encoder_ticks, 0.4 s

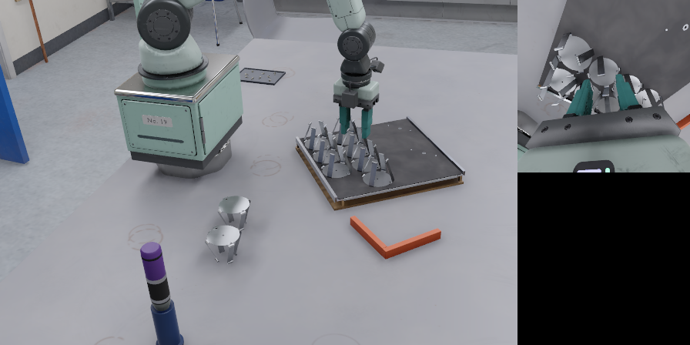R joints -22 46 -8 117 18 18 100, 401 86 88, 0 0 -100, 98 -17 0, 43. Camera 714 -1230 812, -34 78 -52, 93 36 -7
1792,2570,1960,3382,2254,2255,3183,43

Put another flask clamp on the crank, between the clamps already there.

1792,2572,1959,3382,2257,2254,3186,58
